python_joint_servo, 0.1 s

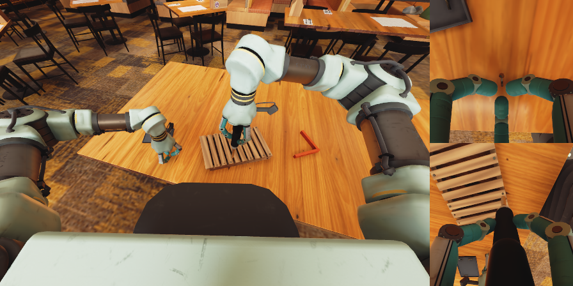R joints 91 24 -80 116 -127 123 81, 406 -60 214, 0 0 -100, -87 50 0, 22, tips 0 -16 146, 22 12 146, -14 8 146. L joints 79 46 -102 112 -131 89 -29, 438 220 13, 0 0 -100, 30 -95 0, 13, tips 0 15 133, 13 -7 132, -13 -7 133. Torso joints 328. Base. Camera 100 3 593, 58 1 -81, 2 -100 0
right.servo_j([1.594, 0.413, -1.392, 2.032, -2.213, 2.145, 1.407])
right.gripper.move(0.022)
right.move_thumb(0.000, -0.016, 0.146)
right.move_index(0.022, 0.012, 0.146)
right.move_middle(-0.014, 0.008, 0.146)
left.servo_j([1.376, 0.797, -1.778, 1.949, -2.293, 1.551, -0.514])
left.gripper.move(0.013)
left.move_thumb(0.000, 0.015, 0.133)
left.move_index(0.013, -0.007, 0.132)
left.move_middle(-0.013, -0.007, 0.133)
torso.move(0.328)
base.move(0.000, 0.000, 0.000)

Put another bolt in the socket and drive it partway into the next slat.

right.servo_j([1.596, 0.413, -1.391, 2.031, -2.212, 2.146, 1.407])
right.gripper.move(0.007)
right.move_thumb(0.000, 0.005, 0.134)
right.move_index(-0.004, -0.004, 0.130)
right.move_middle(0.011, -0.004, 0.129)
left.servo_j([1.340, 0.790, -1.778, 1.932, -2.316, 1.528, -0.477])
left.gripper.move(0.014)
left.move_index(0.012, -0.007, 0.133)
